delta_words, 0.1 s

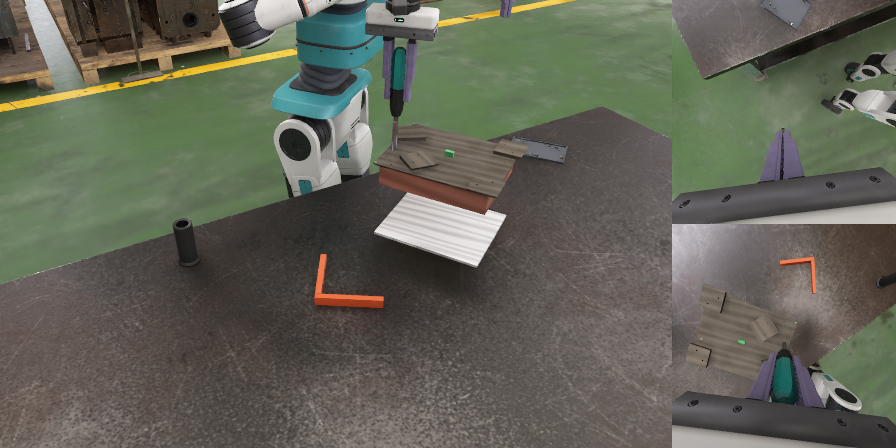R 123 489 1108, 0 100 0, -95 0 31, 27. L 506 538 1798, 0 100 1, -96 0 -28, 2. Base. Camera 802, 0 59 81, 100 0 0

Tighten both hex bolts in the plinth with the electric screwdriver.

R right 0 tipaway 0 close 27 L right 0 close 2 B500500500
